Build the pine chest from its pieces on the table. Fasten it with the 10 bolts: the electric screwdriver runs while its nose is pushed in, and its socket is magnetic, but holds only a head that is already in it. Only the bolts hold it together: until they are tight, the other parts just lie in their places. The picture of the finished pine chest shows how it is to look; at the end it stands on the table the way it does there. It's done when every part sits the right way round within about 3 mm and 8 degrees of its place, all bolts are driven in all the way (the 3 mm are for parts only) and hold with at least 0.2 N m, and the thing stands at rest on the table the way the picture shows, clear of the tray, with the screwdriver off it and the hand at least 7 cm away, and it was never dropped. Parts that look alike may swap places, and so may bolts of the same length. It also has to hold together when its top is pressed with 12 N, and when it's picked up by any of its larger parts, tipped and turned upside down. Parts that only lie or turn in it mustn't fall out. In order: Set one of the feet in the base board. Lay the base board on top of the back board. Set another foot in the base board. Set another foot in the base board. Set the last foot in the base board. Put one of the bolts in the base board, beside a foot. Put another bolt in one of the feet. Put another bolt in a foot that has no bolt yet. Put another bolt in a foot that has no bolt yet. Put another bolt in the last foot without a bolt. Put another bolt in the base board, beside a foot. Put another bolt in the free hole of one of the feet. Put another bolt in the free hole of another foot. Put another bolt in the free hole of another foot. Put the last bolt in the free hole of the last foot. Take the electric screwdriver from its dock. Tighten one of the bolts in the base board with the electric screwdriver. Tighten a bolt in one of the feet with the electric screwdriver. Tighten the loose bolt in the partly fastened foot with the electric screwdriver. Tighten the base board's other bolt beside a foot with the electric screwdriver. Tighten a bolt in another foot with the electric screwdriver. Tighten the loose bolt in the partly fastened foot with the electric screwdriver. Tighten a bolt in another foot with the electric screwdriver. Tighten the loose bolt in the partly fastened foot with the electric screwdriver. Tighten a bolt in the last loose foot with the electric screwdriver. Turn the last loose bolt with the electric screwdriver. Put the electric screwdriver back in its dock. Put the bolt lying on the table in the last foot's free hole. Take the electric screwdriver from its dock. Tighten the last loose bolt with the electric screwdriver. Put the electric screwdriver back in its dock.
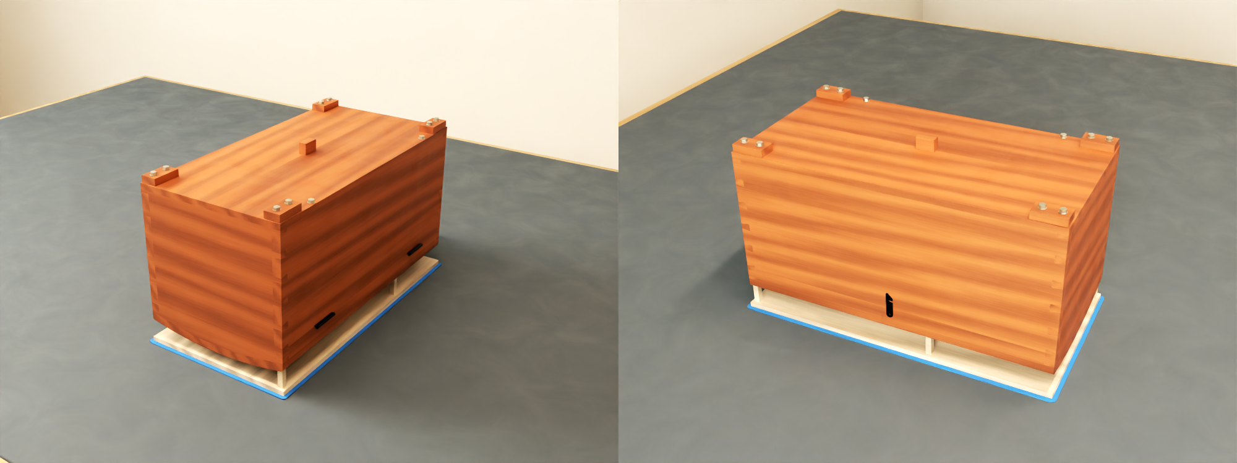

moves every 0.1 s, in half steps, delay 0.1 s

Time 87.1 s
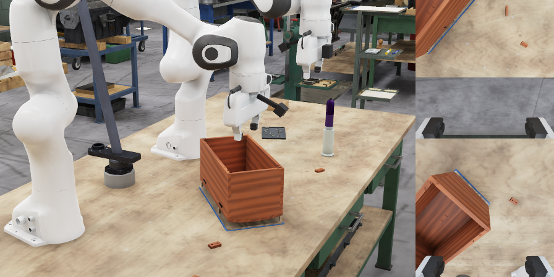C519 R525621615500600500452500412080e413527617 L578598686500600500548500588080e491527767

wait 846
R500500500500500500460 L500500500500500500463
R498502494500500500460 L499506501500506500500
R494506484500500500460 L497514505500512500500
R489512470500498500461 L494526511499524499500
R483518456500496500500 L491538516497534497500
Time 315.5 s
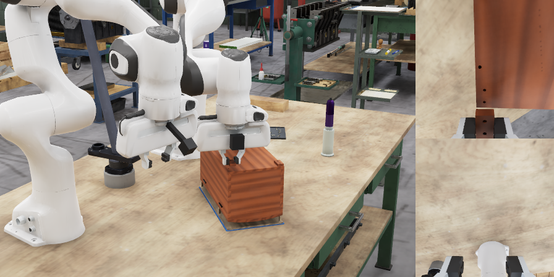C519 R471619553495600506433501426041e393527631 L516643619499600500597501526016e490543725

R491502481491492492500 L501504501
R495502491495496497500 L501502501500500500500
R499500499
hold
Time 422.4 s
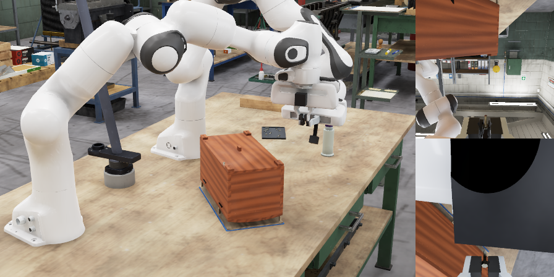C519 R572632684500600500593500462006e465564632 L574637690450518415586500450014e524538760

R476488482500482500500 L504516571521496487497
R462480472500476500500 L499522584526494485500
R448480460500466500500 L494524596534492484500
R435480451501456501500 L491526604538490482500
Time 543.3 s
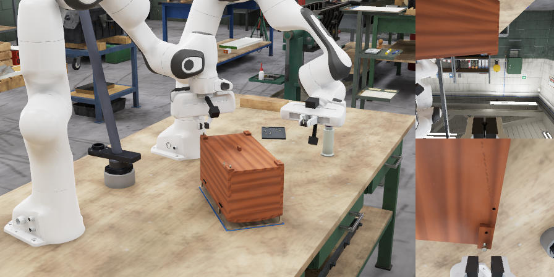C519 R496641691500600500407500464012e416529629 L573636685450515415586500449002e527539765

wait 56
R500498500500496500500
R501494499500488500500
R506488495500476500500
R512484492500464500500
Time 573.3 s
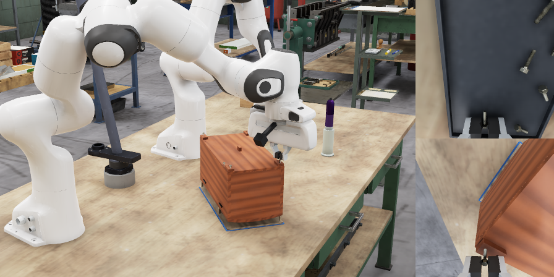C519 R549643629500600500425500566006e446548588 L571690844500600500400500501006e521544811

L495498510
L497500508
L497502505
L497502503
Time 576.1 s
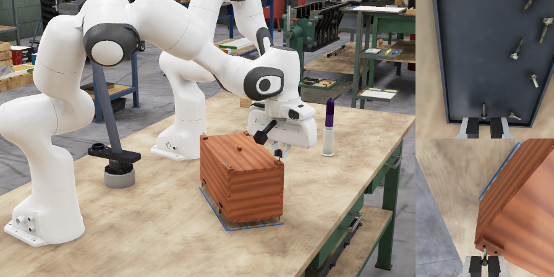C519 R549642629500600500424500565006e445547589 L569686845500600500400500501013e518542810

L500484497
L500488497
L500492497
hold
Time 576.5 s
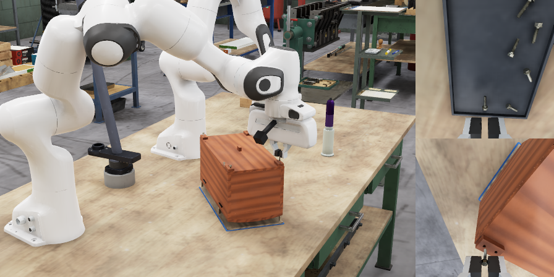C519 R549642629500600500424500565006e445547589 L570684845500600500400500501006e516540808

L500500500
hold
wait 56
L500504497
R500502500499500499500 L500508494
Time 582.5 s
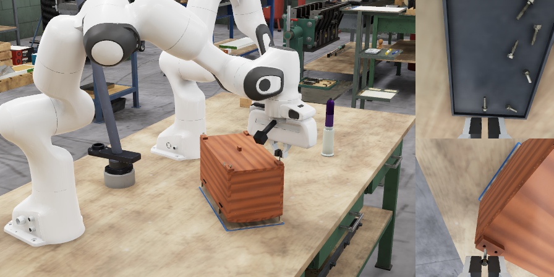C519 R549642629500600500424500565006e445547589 L570684845500600500400500501006e517541808

R500504500497500497500 L499516490
R500504500496500496500 L499520490
R501504501496500496500 L499520487
R501504501 L500516492500502500500
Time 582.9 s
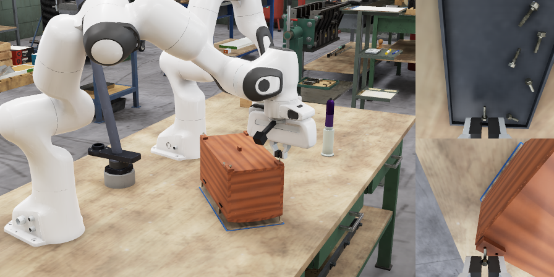C519 R549642629502600498424503565006e445547590 L569687843500600500400500501006e519542809

R500506500497500497500 L500514494
R500508500 L500510500
R500506500
R500504500 L500502500
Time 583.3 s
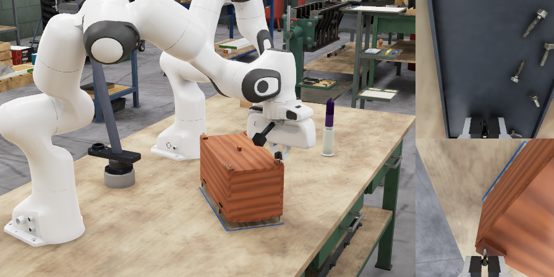C519 R549644630504600497424505565006e445547590 L570690842500600500400500501006e521544810

hold
R500502500
hold
hold
hold
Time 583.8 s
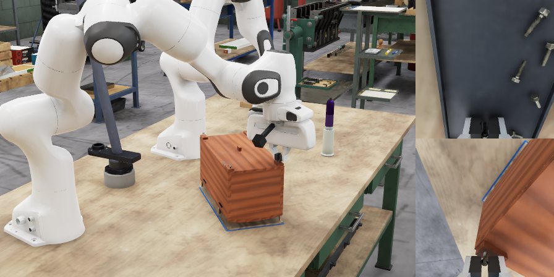C519 R549644629504600497424505565006e445547590 L569690842500600500400500501006e521544810

hold
hold
hold
L500500500500500500494
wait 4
R500502500
R500504500
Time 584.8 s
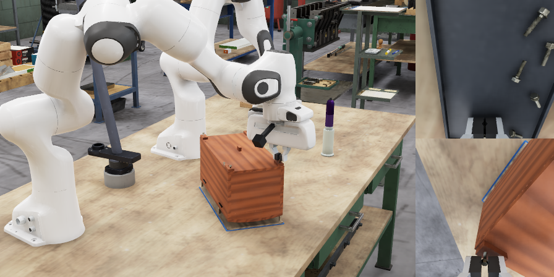C519 R549644629504600497424505565006e445547590 L569690842500600500400500501002e521544810

R500504500
R500504500
R500504500
R500504500
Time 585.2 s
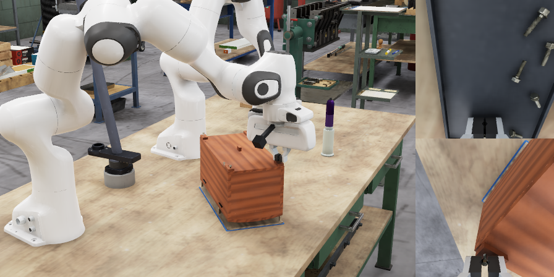C519 R549645629504600497424505565006e446547590 L569690842500600500400500501002e521544810

hold
R501502501
R500502500
R499502501
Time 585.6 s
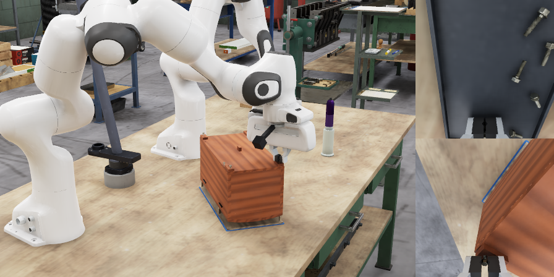C519 R549645629504600497424505565006e446547590 L569690842500600500400500501002e521544810

R497502500
R497502497
R500502497
R503502497
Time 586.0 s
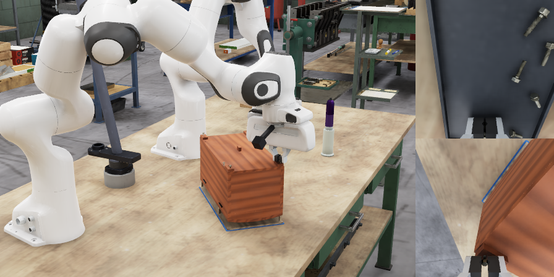C519 R549645629504600497424505565006e446547589 L569690842500600500400500501002e521544810

R503502500
R501502501
hold
R500502500
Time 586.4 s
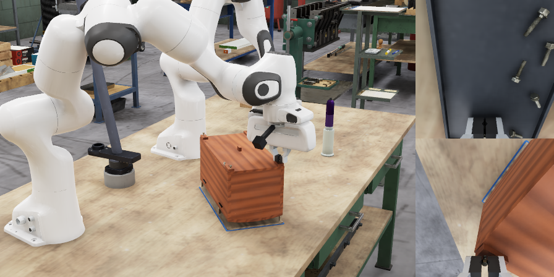C519 R549645629504600497424505565006e446547590 L569690842500600500400500501002e521544810

hold
hold
hold
hold
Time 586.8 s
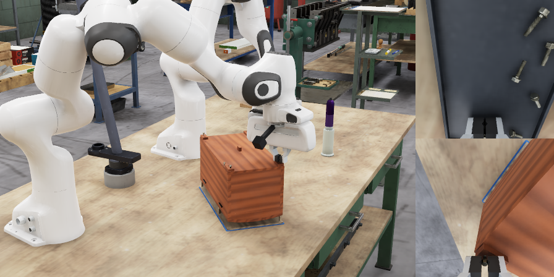C519 R549645629504600497424505565006e446547590 L569690842500600500400500501002e521544810

hold
hold
hold
hold
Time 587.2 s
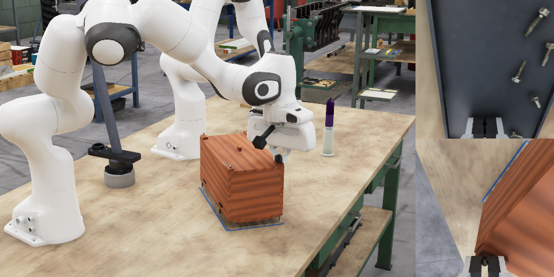C519 R549645629504600497424505565006e446547590 L569690842500600500400500501002e521544810

hold
hold
hold
hold
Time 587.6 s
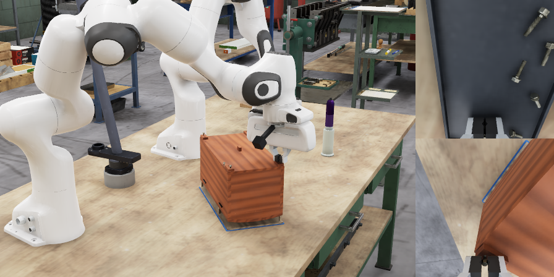C519 R549645629504600497424505565006e446547590 L569690842500600500400500501002e521544810

hold
hold
hold
hold
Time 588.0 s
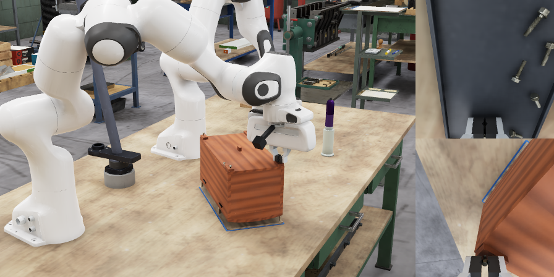C519 R549645629504600497424505565006e446547590 L569690842500600500400500501002e521544810

hold
hold
hold
hold
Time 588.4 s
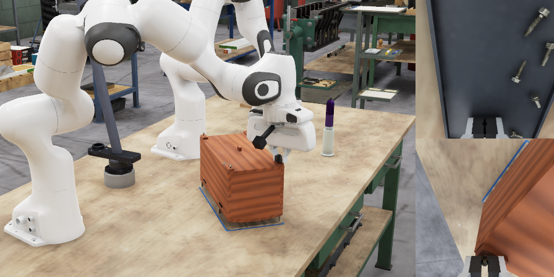C519 R549645629504600497424505565006e446547590 L569690842500600500400500501002e521544810

hold
hold
hold
hold
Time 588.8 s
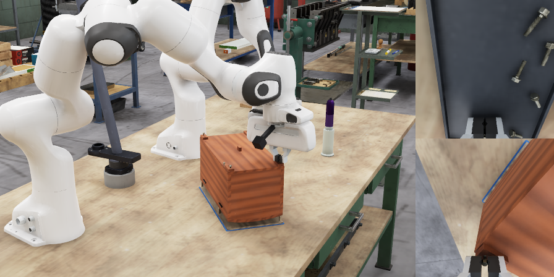C519 R549645629504600497424505565006e446547590 L569690842500600500400500501002e521544810

hold
hold
hold
hold
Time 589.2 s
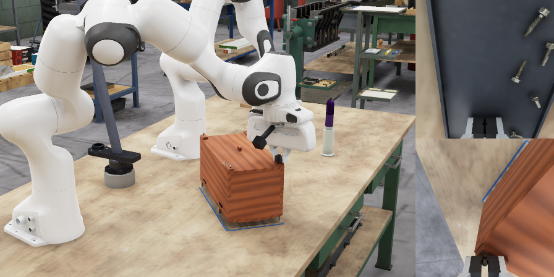C519 R549645629504600497424505565006e446547590 L569690842500600500400500501002e521544810

hold
hold
hold
hold
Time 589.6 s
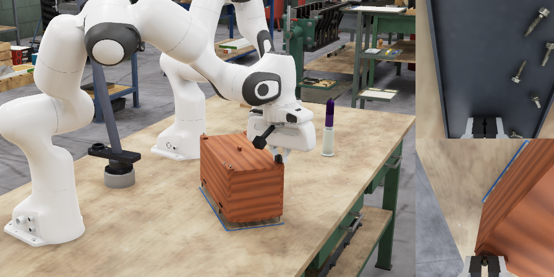C519 R549645629504600497424505565006e446547590 L569690842500600500400500501002e521544810

hold
hold
hold
hold
